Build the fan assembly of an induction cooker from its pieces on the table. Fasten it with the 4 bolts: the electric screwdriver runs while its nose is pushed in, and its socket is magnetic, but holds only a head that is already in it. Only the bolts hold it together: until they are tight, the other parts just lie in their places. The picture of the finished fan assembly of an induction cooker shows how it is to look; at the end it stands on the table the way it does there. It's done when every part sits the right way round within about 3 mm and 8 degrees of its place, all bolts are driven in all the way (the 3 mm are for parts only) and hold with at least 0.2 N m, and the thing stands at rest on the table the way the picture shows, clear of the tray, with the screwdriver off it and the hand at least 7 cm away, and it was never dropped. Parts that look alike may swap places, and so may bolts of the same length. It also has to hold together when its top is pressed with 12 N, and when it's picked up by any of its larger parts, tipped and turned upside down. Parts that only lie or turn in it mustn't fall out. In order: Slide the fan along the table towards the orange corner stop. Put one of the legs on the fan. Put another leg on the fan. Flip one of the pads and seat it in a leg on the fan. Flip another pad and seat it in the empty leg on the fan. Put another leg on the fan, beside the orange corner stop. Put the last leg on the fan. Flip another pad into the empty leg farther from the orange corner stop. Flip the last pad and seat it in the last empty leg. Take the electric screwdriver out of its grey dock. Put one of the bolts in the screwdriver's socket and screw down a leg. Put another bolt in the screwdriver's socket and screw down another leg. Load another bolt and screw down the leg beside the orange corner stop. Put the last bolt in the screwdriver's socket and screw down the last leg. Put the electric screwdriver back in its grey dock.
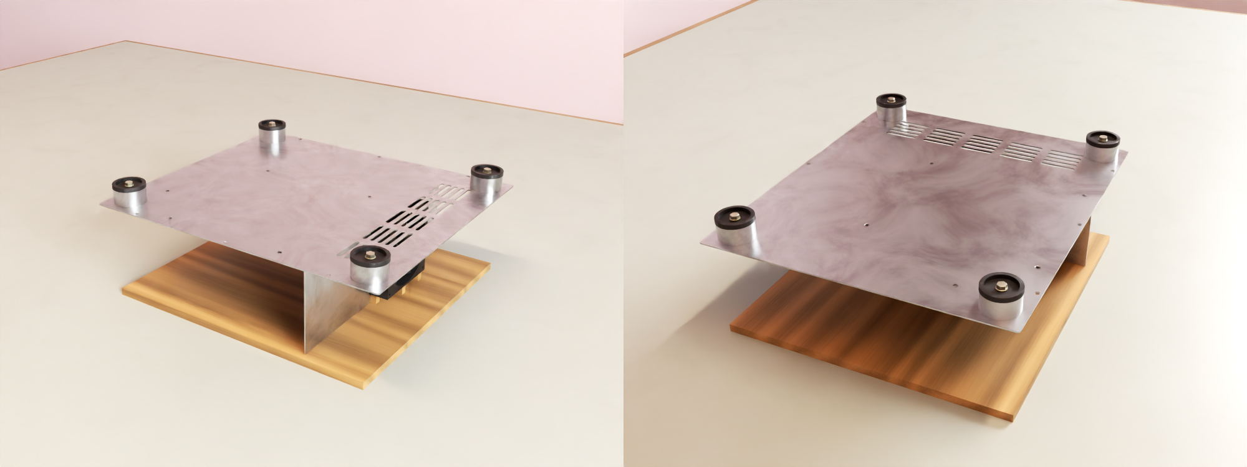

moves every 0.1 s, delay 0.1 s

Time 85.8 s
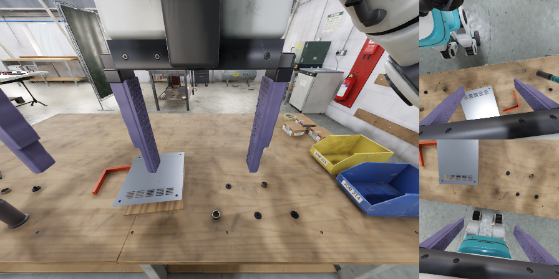C534 R497535281500600500600500501128e564501286 L421536282500600500400500499128e380490223 E500534

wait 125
R500496500 L500496500
R500488500e500488500 L500488500e500488500
R500481500e501479501 L500481500e499479500
R500478500e501476501 L500478500e498476500
R500480500e500479501 L500480500e498479500
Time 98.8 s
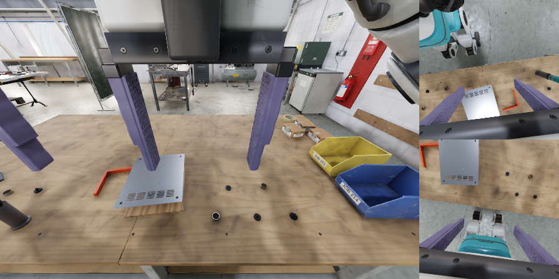C534 R497534281500600500600500501128e564501286 L421535282500600500400500499128e380489223 E500534

R500486500 L500486500
hold
hold
hold
hold
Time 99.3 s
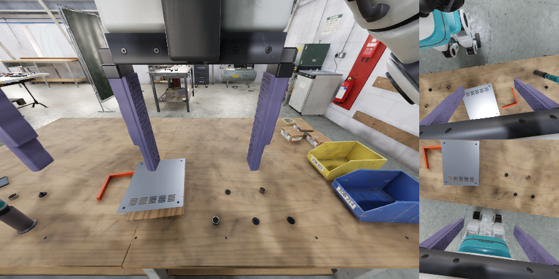C534 R497534281500600500600500501128e564501286 L421535282500600500400500499128e380490223 E500534

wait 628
L499500500
L497500499500498499500
L495500499500496499500
L494500498501495499500e498502493
L493500497501493498500
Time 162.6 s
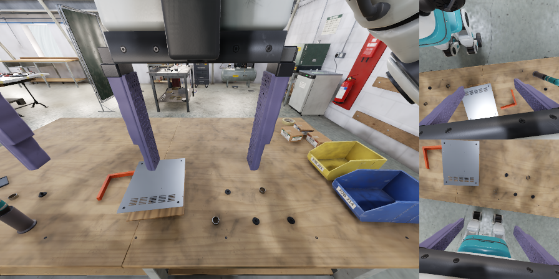C534 R497534281500600500600500501128e564501286 L420535281501600500400501495128e379490222 E500534

L491500496501492497500e495506490
L488501496500491496500
L487502496500489496500e494509487
L487503495500488495500
L488503494500487494500e492512485
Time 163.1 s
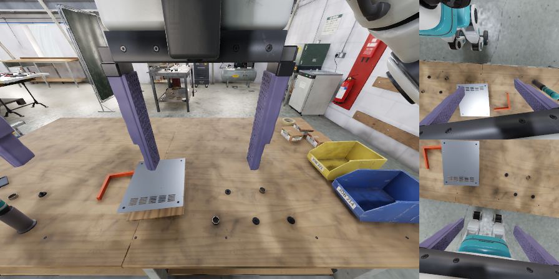C534 R497533281500600500600500501128e564500286 L414535279508600503403509477128e376494216 E500534

L487505494500486494500e492512484
L488506494500486493500e492516486
L489508494499486492500
L490509494498486492500e491520489
L492511495497487491500
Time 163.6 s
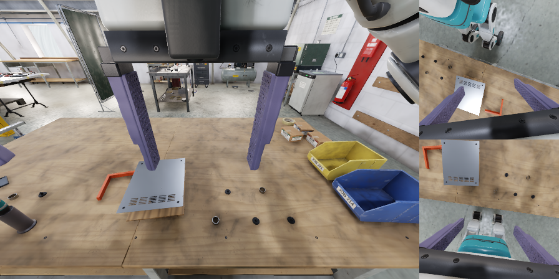C534 R497533281500600500600500501128e564501286 L407539276522597506415522452128e371504208 E500534

L495512496497487490500e492522493
L497513497496487490500
L499514498495489490500e492524498
L503514500494490490500e492527503
L506514501493491490500e493526507
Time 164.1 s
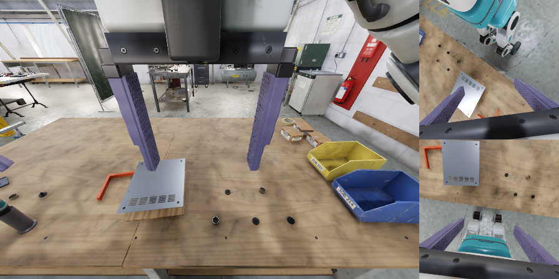C534 R497534281500600500600500501128e564501286 L405546274540592506434533432128e366518205 E500534

L509514502493492491500e493526509
L512513504492493491500e494524513
L514512505491494492500e495521516
L516511505491496494500e496520519
L518509506492497496500
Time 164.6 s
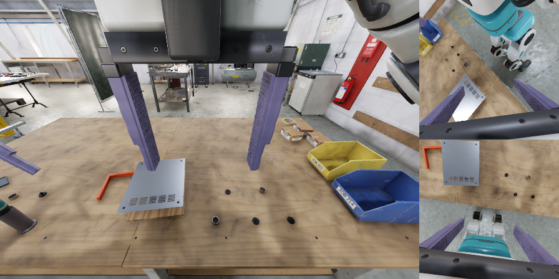C534 R497534281500600500600500501128e564501286 L412553276555584500451532419128e363531210 E500534

L517509508493499498500
L515509512496501500500
L514508514498502502500e501506525
L513507515499503503500e502500524
Re501499498 L512507514500503505500e503495522
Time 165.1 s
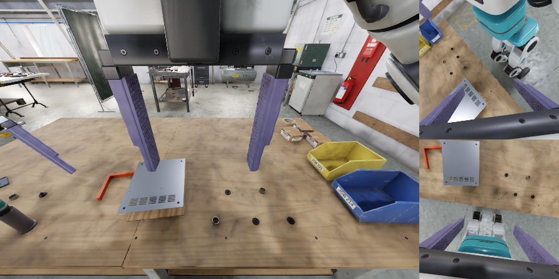C534 R497535281500600500600500501128e564502286 L420559282555583491451524416128e362538224 E500534

L511506514500502507500
L511499516501502509500e505484525
Re499499500 L511499517501502511500e506476524
L507502513501501511500e506481517
L502501511501500510500e506482514
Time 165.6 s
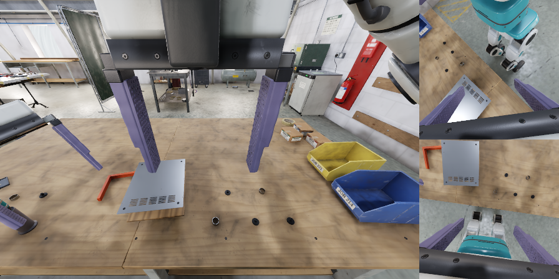C534 R497534281500600500600500501128e564500286 L426561290543590489444517418128e364532236 E500534

L500499510502499510500e506480511
L499499509502499510500e506481508
L497498509502499510500e507481507
L494498509502498510500e507481504
L493497508503497510500e506482502
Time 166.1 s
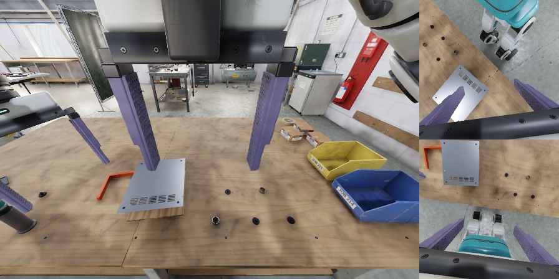C534 R497533281500600500600500501128e564500285 L425560295524597492443508418128e368521242 E500534

L493496507503497509500e505483501
L492496505502497508500e505483500
L491496505502497508500
L492496504502498507500e505487498
L493496504502498506500
